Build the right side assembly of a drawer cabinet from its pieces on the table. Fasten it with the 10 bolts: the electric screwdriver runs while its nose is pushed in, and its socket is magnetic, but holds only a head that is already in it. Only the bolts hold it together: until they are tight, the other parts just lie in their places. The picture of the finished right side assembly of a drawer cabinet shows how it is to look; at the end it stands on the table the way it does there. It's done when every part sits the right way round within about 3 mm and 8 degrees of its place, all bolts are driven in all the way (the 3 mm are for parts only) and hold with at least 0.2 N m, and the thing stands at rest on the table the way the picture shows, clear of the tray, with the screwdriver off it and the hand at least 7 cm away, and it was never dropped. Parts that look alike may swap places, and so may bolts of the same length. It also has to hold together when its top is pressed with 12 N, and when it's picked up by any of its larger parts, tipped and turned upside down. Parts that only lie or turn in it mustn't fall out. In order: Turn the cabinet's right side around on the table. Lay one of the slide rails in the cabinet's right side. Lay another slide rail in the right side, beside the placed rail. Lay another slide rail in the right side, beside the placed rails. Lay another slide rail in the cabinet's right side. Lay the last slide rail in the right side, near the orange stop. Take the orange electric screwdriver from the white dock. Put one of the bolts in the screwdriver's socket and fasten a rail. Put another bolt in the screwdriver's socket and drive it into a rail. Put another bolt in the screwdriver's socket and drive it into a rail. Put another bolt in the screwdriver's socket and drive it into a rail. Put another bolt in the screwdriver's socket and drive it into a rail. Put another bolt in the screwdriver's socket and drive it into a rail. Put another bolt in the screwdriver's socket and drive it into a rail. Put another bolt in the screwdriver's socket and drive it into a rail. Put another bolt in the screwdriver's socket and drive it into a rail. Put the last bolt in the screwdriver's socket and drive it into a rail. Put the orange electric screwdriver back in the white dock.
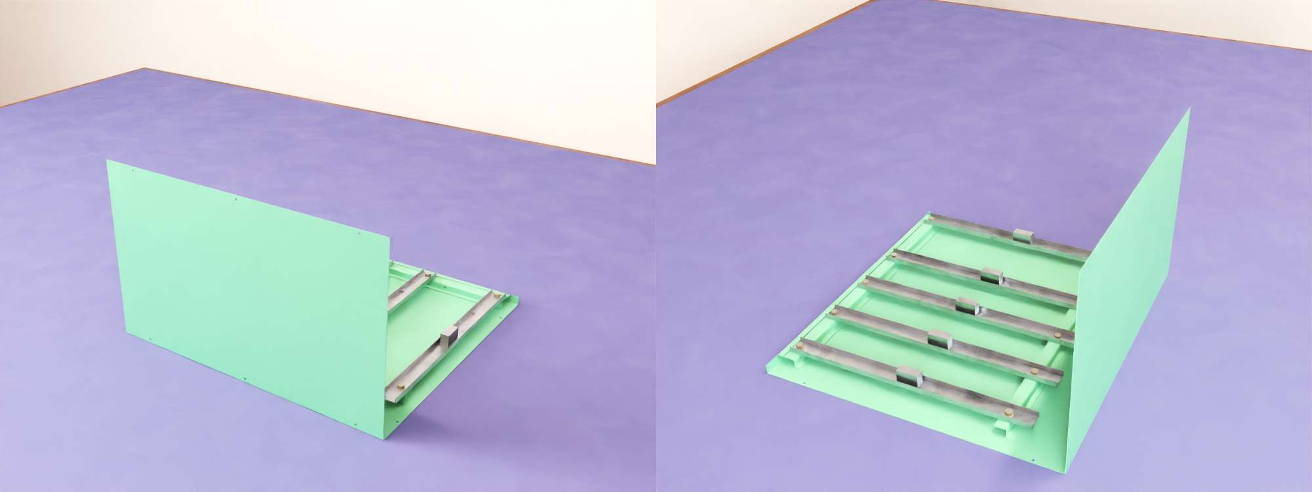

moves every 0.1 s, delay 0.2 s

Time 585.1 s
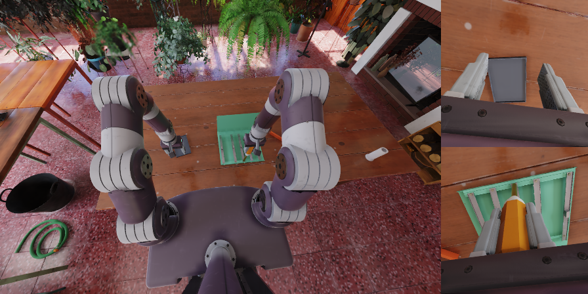C560 R538676346488599499401488488033e544556317 L439681344500600500401500488070e442560316

R511502500499500507500
R510502500499501507500
R510502500499501507500
R510503500500500507500
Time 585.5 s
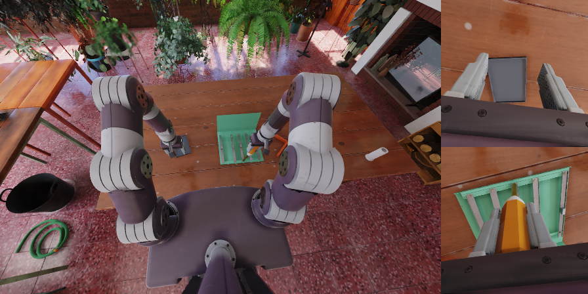C560 R542677346472596497405472489033e552559317 L439681344500600500401500488070e442560316

R509503499500500506500
R507502499500500503500
R504500499500500501500
R503498499500500500500
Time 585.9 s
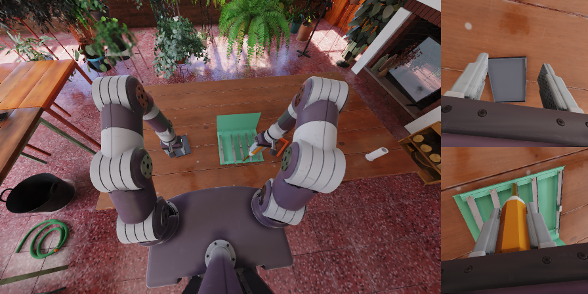C560 R545678346462592497408462489033e558562318 L439681344500600500401500488070e442560316

R502496499
R502493499500500499500
R501490499
R500490499
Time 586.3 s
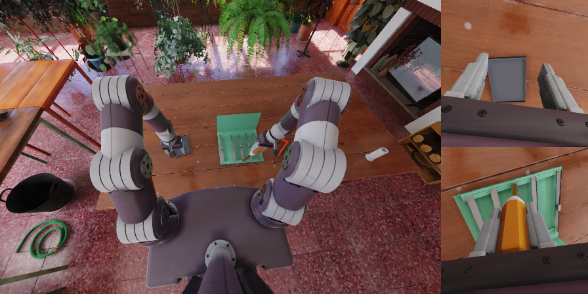C560 R546677346462592497408461489033e559562317 L439681344500600500401500488070e442560316

hold
hold
hold
hold
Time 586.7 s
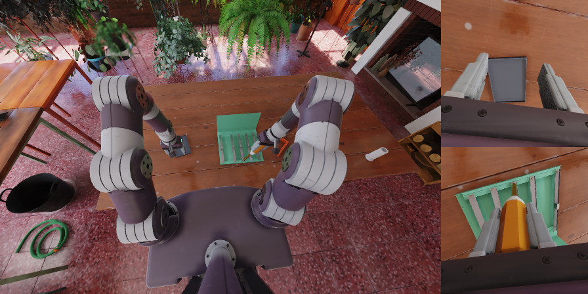C560 R546675346462593497408462489033e558560316 L439681344500600500401500488070e442560316

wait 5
R500497499
R500488499500500499500
R501479500500500496500
R502479500501500491500
R502483500501500486500
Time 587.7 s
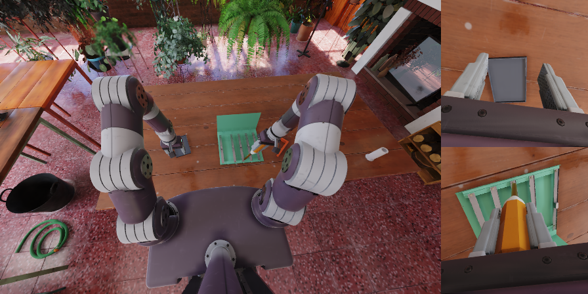C560 R546669347466594497406466489033e556557314 L439681344500600500401500488070e442560316

R503487500501500483500
R504488500502500481500
R504488501502500484500
R502489500502500488500
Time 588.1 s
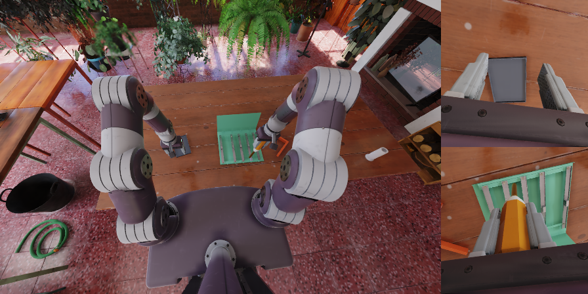C560 R548665347488599499401488489032e549550309 L439681344500600500401500488070e442560316

R501493500501500493500
hold
hold
hold
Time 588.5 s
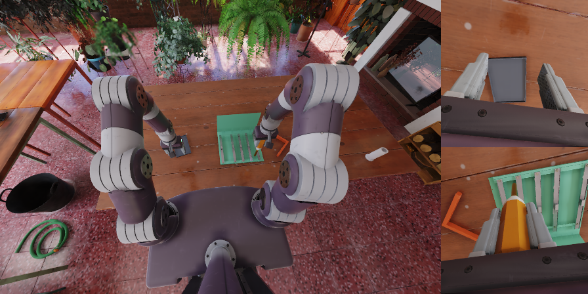C560 R549663347500600501401500489033e546548307 L439681344500600500401500488070e442560316

hold
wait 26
R504497498500501500500
R519495494500508500500
R536492491500515500500
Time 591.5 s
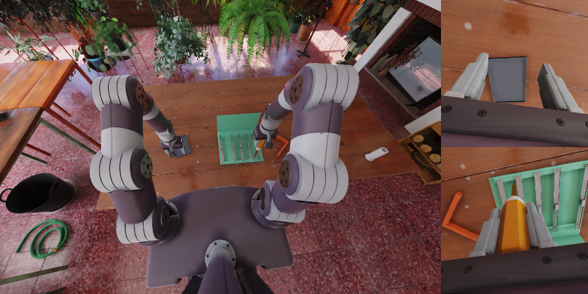C560 R549662347499600501401499489033e546548307 L439681344500600500401500488070e442560316

R548490489500519500500
R554489489500522499500
R555488488500523499500
R555487487499523499500
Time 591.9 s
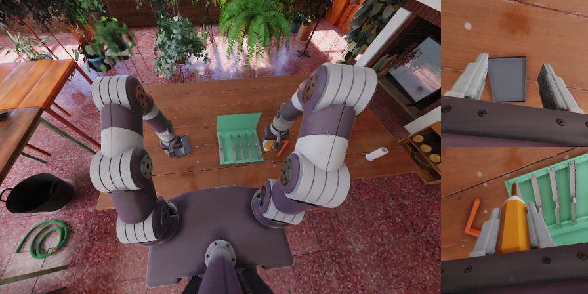C560 R568659344499600501401499515033e555546303 L439681344500600500401500488070e442560316

R555487486499522498500
R555488486500522498500
R556488487500523498500
R557488487500523499500
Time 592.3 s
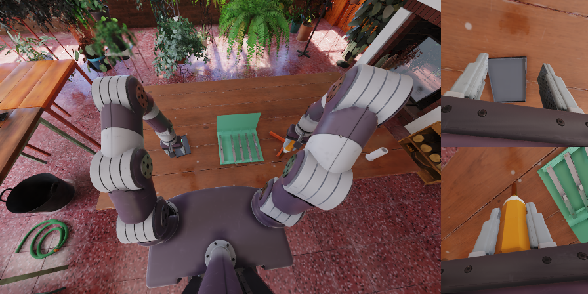C560 R588655339499600501409499543033e564546300 L439681344500600500401500488070e442560316

R556488486500522499500
R555487485500522498500
R555487486499523498500
R554489487500522499500
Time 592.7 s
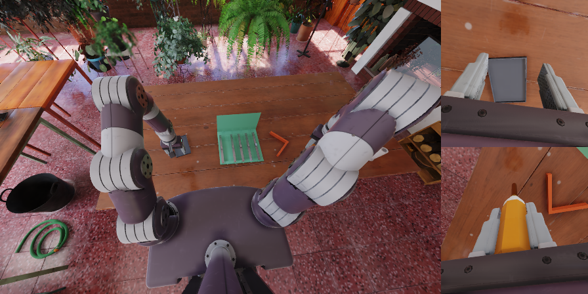C560 R612651334500600501428499570033e575548297 L439681344500600500401500488070e442560316

R547491488500520499500
R536492490500516499500
R520494494
hold
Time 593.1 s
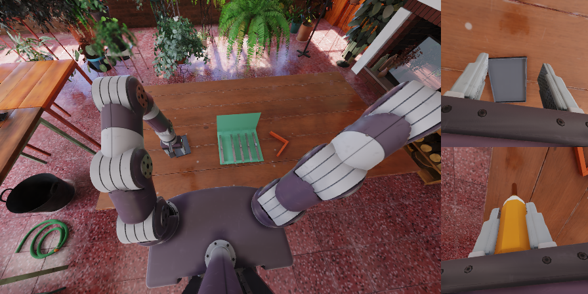C560 R633647329500600500452500588033e585552297 L439681344500600500401500488070e442560316

R499497499500501499500
hold
hold
hold
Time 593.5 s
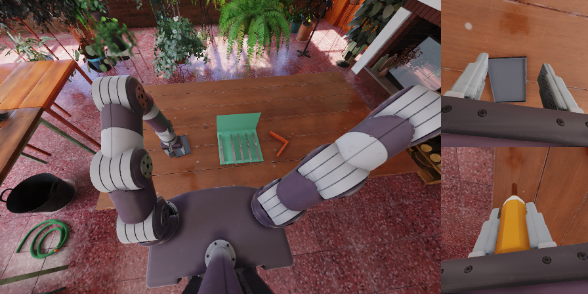C560 R636647328501600500457501590033e586553296 L439681344500600500401500488070e442560316

B501496500
B503489500
B505479500
B508470500
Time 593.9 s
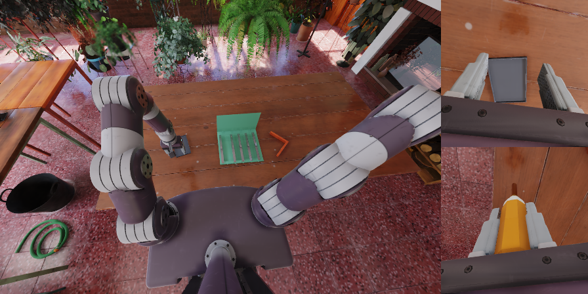C560 R637646329502600500457501590033e587553297 L439681345500600500401500488070e443560317

B510461500
B512453500
B513447500
B515441499
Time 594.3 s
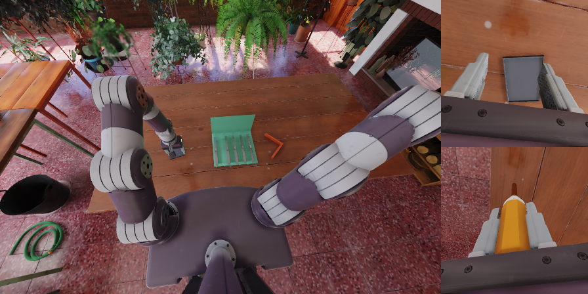C560 R636647329501600500457501590033e589553298 L439681344500600500401500488070e445560318

B516437499
B517433500
B517432500
B517432500
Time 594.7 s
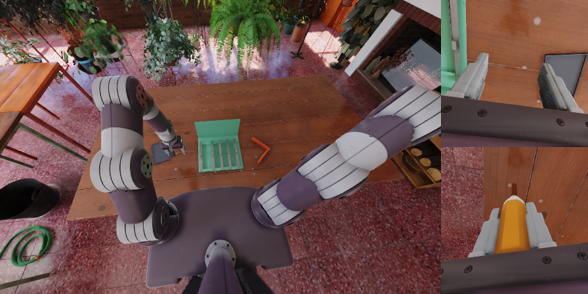C560 R636647329501600500457501590033e590553298 L439681344500600500401500488070e446560318

B516434499
B516436499
B515440500
B514445500
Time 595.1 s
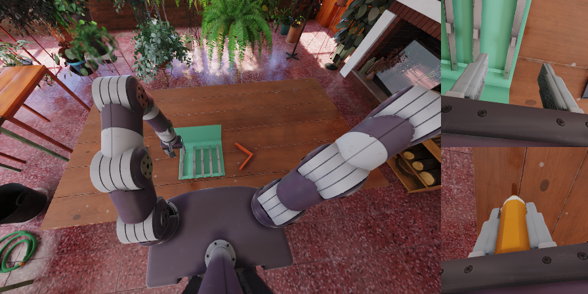C560 R636647328501600500457501590033e585553296 L439681344500600500401500488070e441560316

B512452500
B510460500
B508469500
B506478500
